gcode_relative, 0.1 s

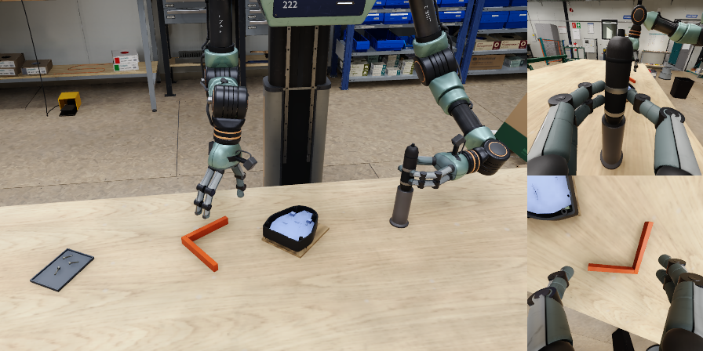R 395 -268 112, 13 -12 -99, 72 -67 17, 120, tips 0 -69 146, 12 68 146, -12 68 146. L 387 183 148, 19 -98 0, -98 -19 0, 28, tips 0 24 146, 12 -21 147, -12 -21 147. Base. Camera 1281 -291 720, -85 11 -52, 13 99 0

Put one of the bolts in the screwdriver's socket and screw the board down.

T1 G91 G1 X0.0 Y0.0 Z0.0 A0.0 B0.0 C0.0 S120.0
T2 G91 G1 X0.0 Y0.0 Z0.0 A0.0 B0.0 C0.0 S10.7
T2 M100 (thumb) 0.0 -10.9 -5.0
T2 M100 (index) 0.0 8.2 -4.0
T2 M100 (middle) 0.0 8.2 -4.0
